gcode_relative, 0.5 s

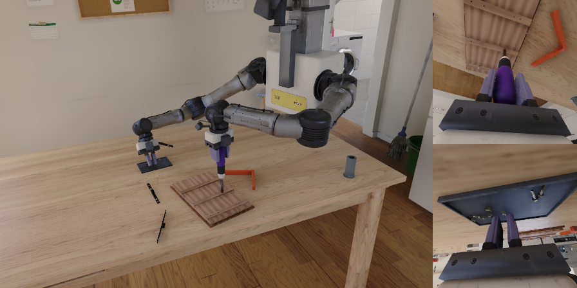R 647 -309 26, 8 49 -87, -99 17 0, 12. L 546 88 185, -1 -1 -100, -100 -2 1, 34. Base. Camera 1201 984 763, -52 -73 -43, -80 60 -4

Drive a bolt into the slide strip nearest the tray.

T1 G91 G1 X-0.2 Y1.1 Z8.9 A0.0 B0.0 C0.0 S28.0
T2 G91 G1 X0.1 Y-0.7 Z-1.2 A0.0 B0.0 C0.0 S1.4
